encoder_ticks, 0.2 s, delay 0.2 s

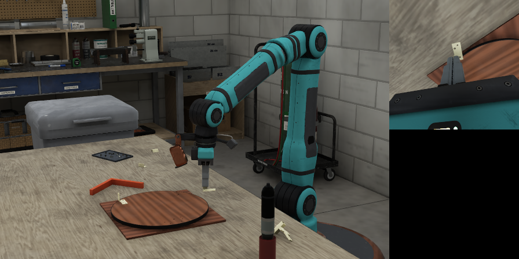R joints -20 -10 125 -1 65 45, 494 153 64, 2 -2 -100, 42 91 -1, 0. Camera 1220 1724 644, -39 -89 -23, -91 41 -2
1822,1931,3466,2035,2792,2563,0

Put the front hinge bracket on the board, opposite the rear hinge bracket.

1843,1946,3454,2018,2798,2763,0
